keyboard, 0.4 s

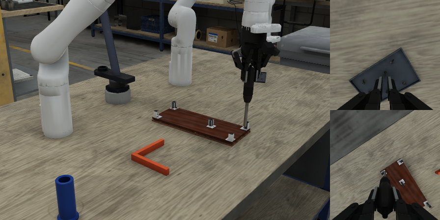R 264 366 1178, 0 100 -1, -94 0 -33, 28. L 430 529 1775, -2 100 2, -74 0 -67, 10. Camera 571, 0 38 92, 100 -1 0

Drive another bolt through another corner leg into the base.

R> d1 f2 w2 x28 L> a2 f5
